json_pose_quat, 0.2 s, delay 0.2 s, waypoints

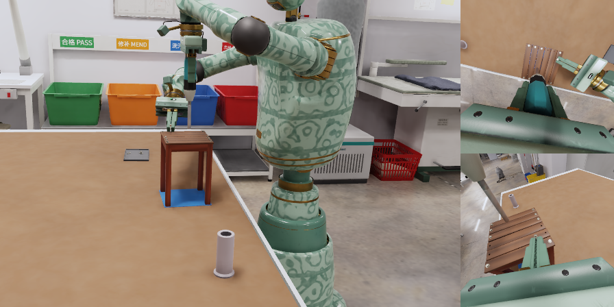R 467 91 214, 15 86 -49, 99 -17 1, 2. L 420 165 382, -1 1 -100, 2 -100 -1, 34. Base. Camera 620 1620 588, -21 -94 -28, -98 21 5
{"right": {"position": [0.467, 0.091, 0.214], "rotation": [0.321, -0.659, -0.559, -0.389], "gripper": 0.002}, "left": {"position": [0.420, 0.165, 0.382], "rotation": [0.004, -1.000, -0.009, 0.006], "gripper": 0.034}, "base": [0.000, 0.000, 0.000]}

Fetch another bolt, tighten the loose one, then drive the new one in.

{"right": {"position": [0.467, 0.091, 0.210], "rotation": [0.320, -0.666, -0.554, -0.383], "gripper": 0.000}, "left": {"position": [0.480, 0.169, 0.386], "rotation": [-0.002, -1.000, -0.008, -0.001], "gripper": 0.000}}
